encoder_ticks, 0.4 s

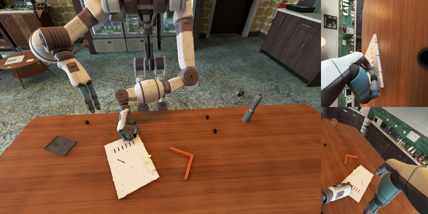R joints 45 55 -29 120 62 -77 13, 608 -248 1090, 0 1 -100, 85 52 1, 119, tips 21 -13 152, 30 130 154, 6 130 154. L joints 44 9 -77 90 -23 -89 28, 601 -93 779, 37 64 -67, -87 50 0, 6, tips 26 -38 133, 27 -73 135, 9 -56 79. Torso joints 555. Base. Camera 1112 38 1487, -73 3 -68, 5 100 -2
2560,2677,1720,3418,2751,1174,2196,119,21,-13,152,30,130,154,6,130,154,2546,2153,1170,3074,1787,1033,2368,6,26,-38,133,27,-73,135,9,-56,79,555,0,0,2048

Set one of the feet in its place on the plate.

2560,2677,1720,3418,2751,1174,2196,119,21,-13,152,30,130,154,6,130,155,2545,2153,1170,3074,1786,1034,2369,8,26,-38,133,27,-74,135,9,-56,79,555,0,0,2048
